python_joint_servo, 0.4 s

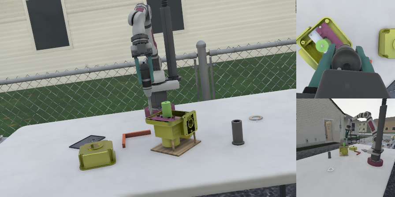R joints 7 24 78 -16 71 -29, 501 -44 1053, 31 2 -95, 3 -100 -1, 35. Camera 1689 -28 1258, -97 -2 -23, 2 99 -14
arm.servo_j([0.114, 0.411, 1.367, -0.279, 1.234, -0.512])
arm.gripper.move(0.035)

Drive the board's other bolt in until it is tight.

arm.servo_j([0.027, 0.554, 1.100, -0.360, 1.369, -0.457])
arm.gripper.move(0.000)
